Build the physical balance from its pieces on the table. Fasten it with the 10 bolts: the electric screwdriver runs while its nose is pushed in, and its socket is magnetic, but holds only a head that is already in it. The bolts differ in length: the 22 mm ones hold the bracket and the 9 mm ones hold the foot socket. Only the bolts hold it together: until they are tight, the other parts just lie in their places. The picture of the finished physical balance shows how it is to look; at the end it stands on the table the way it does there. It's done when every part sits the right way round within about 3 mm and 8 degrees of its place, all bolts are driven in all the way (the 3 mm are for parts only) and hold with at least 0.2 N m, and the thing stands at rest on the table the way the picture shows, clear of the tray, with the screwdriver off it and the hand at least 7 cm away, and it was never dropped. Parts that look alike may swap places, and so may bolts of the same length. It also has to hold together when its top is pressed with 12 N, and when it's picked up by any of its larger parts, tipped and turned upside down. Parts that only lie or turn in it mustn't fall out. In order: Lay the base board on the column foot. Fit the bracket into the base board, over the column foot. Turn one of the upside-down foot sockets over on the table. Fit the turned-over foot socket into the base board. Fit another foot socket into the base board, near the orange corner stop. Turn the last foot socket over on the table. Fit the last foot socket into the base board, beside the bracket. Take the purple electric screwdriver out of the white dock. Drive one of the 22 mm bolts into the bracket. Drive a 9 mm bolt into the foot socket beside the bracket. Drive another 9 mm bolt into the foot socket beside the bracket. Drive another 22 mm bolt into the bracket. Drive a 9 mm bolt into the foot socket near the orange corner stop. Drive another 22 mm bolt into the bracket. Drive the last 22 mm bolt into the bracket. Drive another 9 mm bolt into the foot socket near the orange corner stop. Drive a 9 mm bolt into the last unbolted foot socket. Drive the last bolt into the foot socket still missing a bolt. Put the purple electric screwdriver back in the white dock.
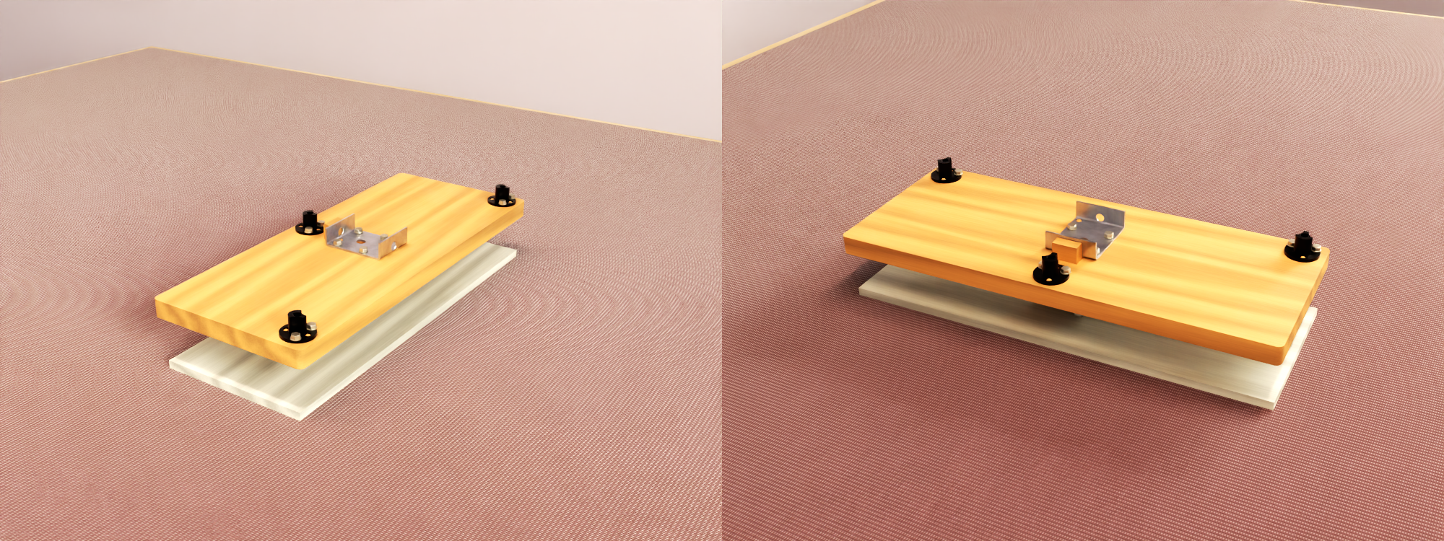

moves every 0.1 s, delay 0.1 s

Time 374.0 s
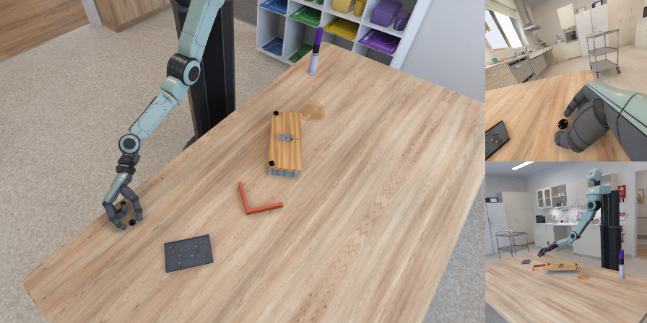C551 R405732372547564439421500439021t520528649i520584650m508552589r487549580e445666494

Rt497502500
hold
hold
Rt497502499
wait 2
Re501503500
R500503499
hold
Rt496503500
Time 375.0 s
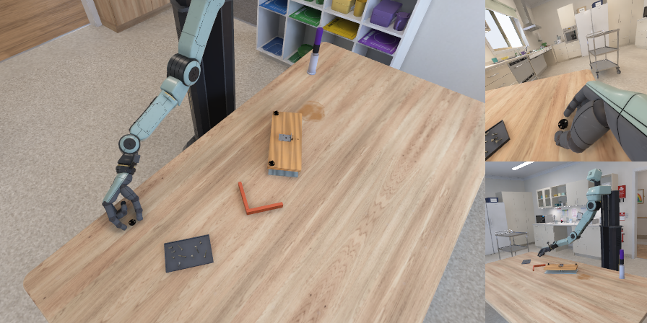C551 R405732372547564439421500439021t520528649i520584650m508552589r487549580e445667494

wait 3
Rt497504499
R501503499t499507499i500496500
hold
Rt499505500i500496500
Rt498504500i500495500
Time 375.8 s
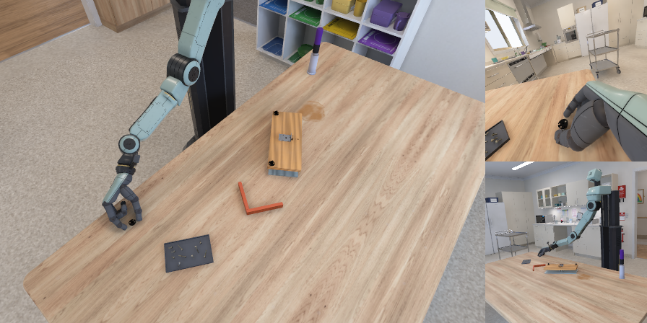C551 R405732372547564439421500439015t521532649i520581650m508552589r487549580e445667494

Rt498504500
Rt498505500i500495500
Rt498505500i500495500
Rt498506500i501495500
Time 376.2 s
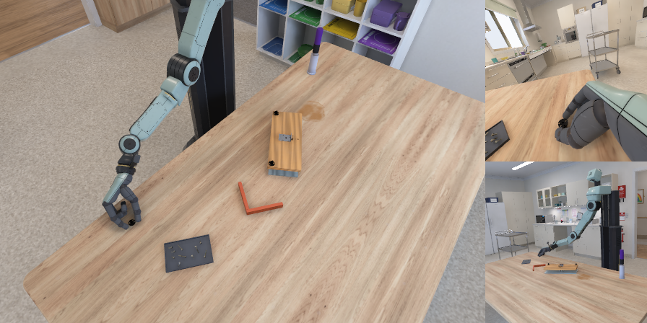C551 R405732372547564439421500439010t522535649i521577650m508552589r487549580e445667494

Rt498503499i501497500
Rt498504498i500498499m500500499r500500499
Rm500500498r500500498
R501499498502499502500
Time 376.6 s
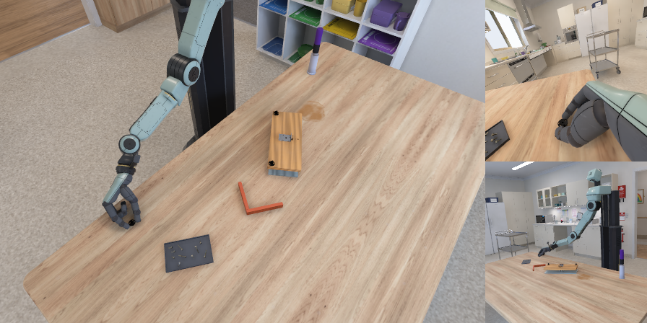C551 R405732372547564439421500439009t522535649i521575650m508552589r487549579e445667494

R502495498504497504500m500500498r500500498
R501493497506495507500t498502500
R501493497509493509500t500501500
R501493497510492511500m500500499r500500499
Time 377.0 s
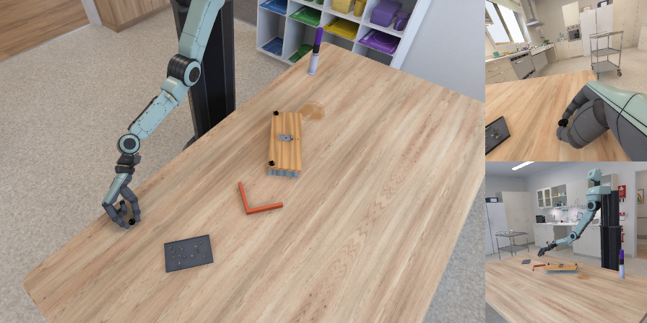C551 R406731371545572447425498434007t520537648i521574650m508552587r487549577e445666492

R501495497511492511500
R501496497511492511500
R502496497511492511500
R502497498510492511500
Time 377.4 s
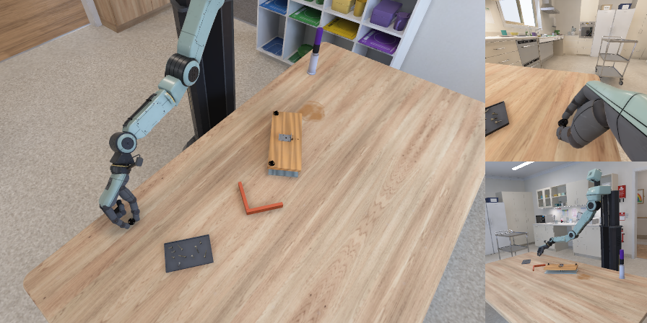C551 R406729371537586465434498425007t520537648i521574650m508553586r487549576e445662488

R502497497509492512500
R502498498509492513500
R502499498509492513500
R503499498508492513500
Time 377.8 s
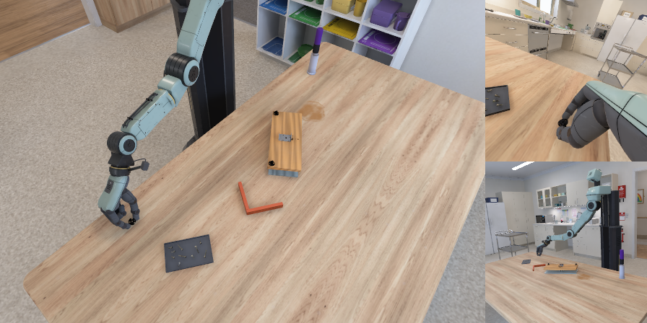C551 R406729371523595481444497417007t520537648i521574650m508553586r487549576e447659483

R503499498508492513500
R503499498508492513500
R503499498508492513500
R503500498507492514500
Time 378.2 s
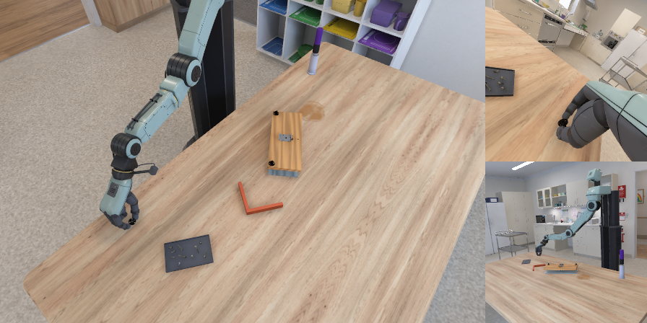C551 R406729370505600495456497410007t520537648i521574650m508553586r487549576e449657479

R503500498506492515500
R503500499505492515500
R504500499505492514500
R504501500505492514500
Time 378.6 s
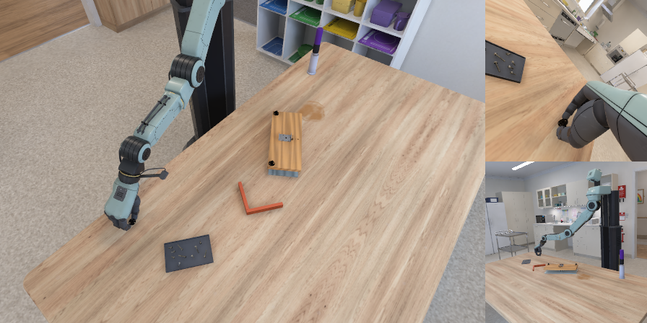C551 R407729370483598502468497405007t520537648i521574650m508553586r487549576e454658478

R504501499505492515500
R503501500505492515500
R504501500504492515500
R504502500503492515500
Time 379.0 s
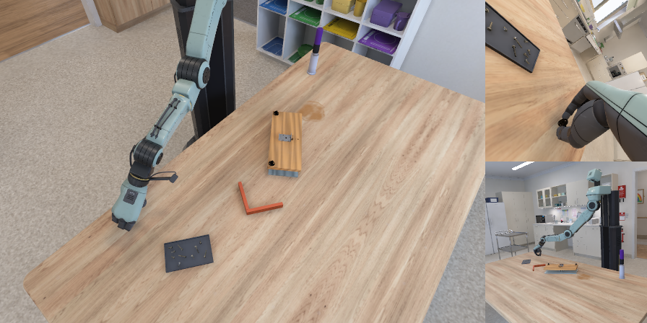C551 R407729370461592506480498402007t520537648i521574650m508553586r487549576e458660478

R504502501502492515500
R503502501502492515500
R503503501502492515500
R503503501501492516500
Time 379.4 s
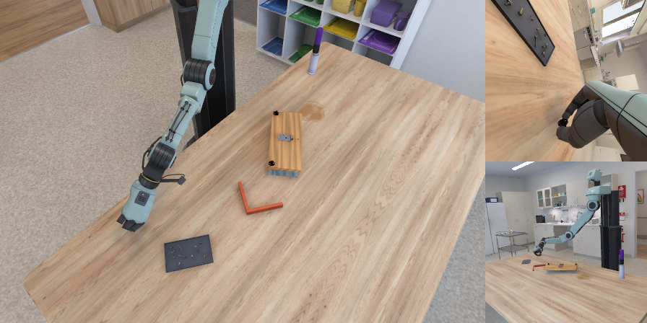C551 R407730370440580503493498400007t520537648i521574650m508553586r487549576e463663481

R502504501501493516500
R502505502500492515500
R502505501499492515500
R501507502499492515500
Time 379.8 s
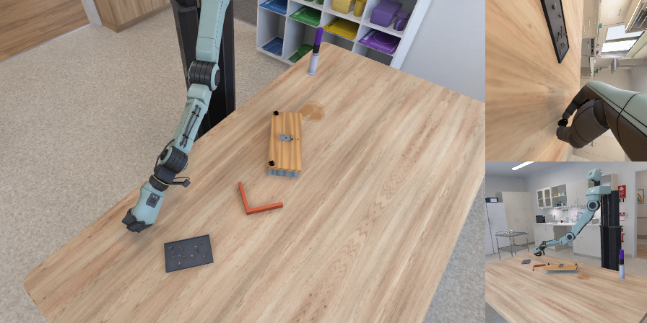C551 R407731371423564495505498400007t520537648i521574650m508553586r487549576e466667485

R500506501499492515500
R501506502499494512500
R504506502499496508500
R506505502500498503500
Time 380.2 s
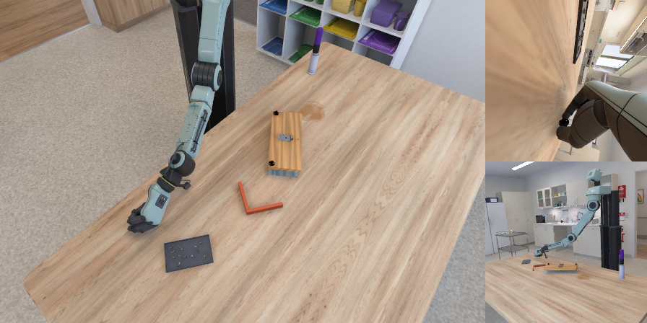C551 R407733371413548486516499401006t520538648i521574650m508553586r487549576e467668486

R508505502501499498500t500501500
R507505502
R504505502501500498500
hold
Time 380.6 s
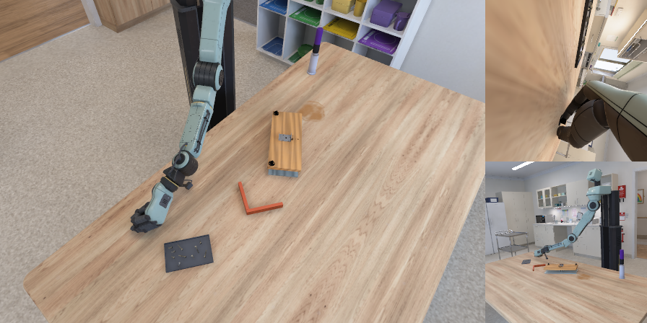C551 R409733371413548484517498401006t519538648i521574650m508552586r487549576e468669488

R502506501
hold
hold
Ri500499500
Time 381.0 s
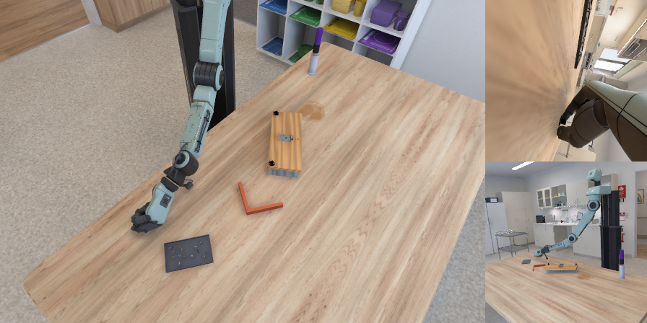C551 R410733371414548484517498401006t519538648i521574650m508552586r487549576e468669488

R506506502502500498500t501497500i500502500m500500501r500500501
R510507503t500492500i499507500m500500502r500500502
R512508503t500489500i499510500m500500503r500500503
R511508503t500490500i499510500
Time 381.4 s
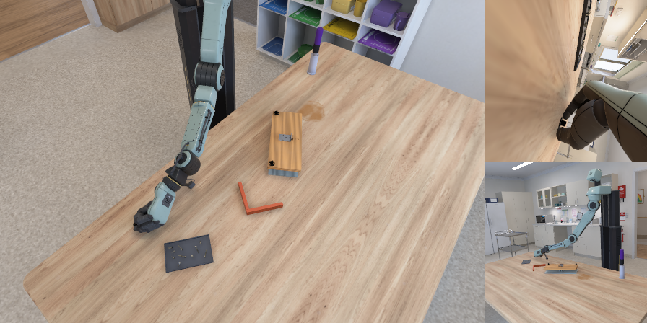C551 R412733372414548485517499401015t519532648i520579650m508553588r487549578e470670489

R510507502t501493500i499509500
R509506501t502495500r500500501
R507505501t502497501i499505501
R504502501t503498501
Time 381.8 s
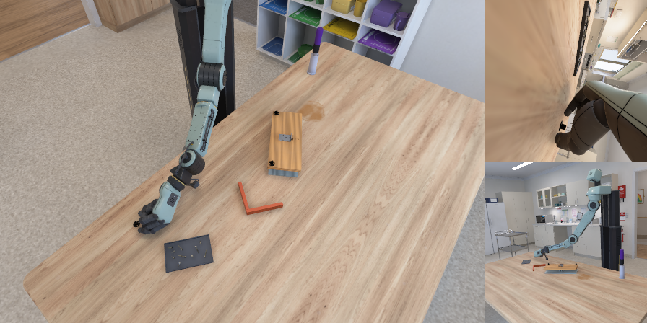C551 R416733372414549485517499401026t518525648i519587650m508553589r487549580e471672490

R503497501t502502500i501500500r500500499
R501490500t502504500i501498500m500500498r500500498
R500483500
R499480500i500498500m500500498r500500498
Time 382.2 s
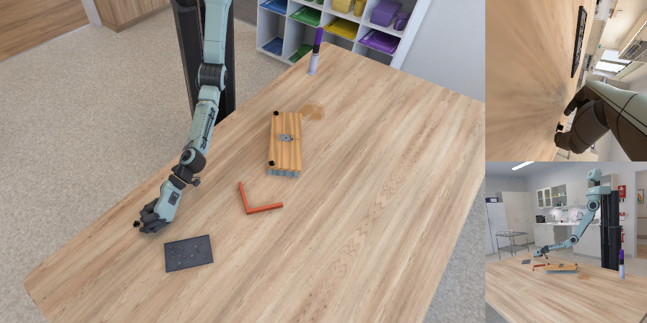C551 R417729372414550485517500402023t520528649i520587650m508553588r487549578e472673492

R500487500t500499500m500500502r500500502
Rr500500502
hold
Ri499500500
